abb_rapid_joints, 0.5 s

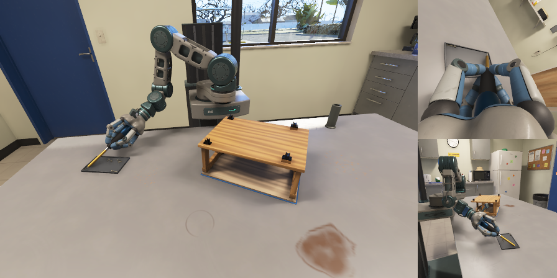R joints -13 124 56 120 -59 -25 22, 324 -439 60, 56 -70 -43, -80 -60 -7, 18, tips 0 -18 155, 18 0 155, 0 18 155, -18 0 155. Torso joints 550. Base. Camera 1024 -125 448, -86 10 -51, 14 99 -4
MoveAbsJ [-12.8,123.8,55.8,120.0,-59.3,-24.7,22.3], vmax, fine, tool0;
g_MoveTo 17.6;
Set_thumb [0.0,-18.2,154.7];
Set_index [18.4,0.0,154.9];
Set_middle [0.0,18.4,155.2];
Set_ring [-18.5,0.0,155.1];
Set_torso [550.2];
Set_base [0.0,0.0,0.0];

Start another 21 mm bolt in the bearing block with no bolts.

MoveAbsJ [-9.5,121.0,52.5,123.3,-59.4,-24.1,-0.1], vmax, fine, tool0;
g_MoveTo 3.0;
Set_thumb [1.0,1.4,143.0];
Set_index [-17.5,-1.0,127.0];
Set_middle [4.0,-11.5,135.2];
Set_ring [13.5,-1.0,132.1];
Set_torso [536.3];
Set_base [0.1,0.0,0.0];
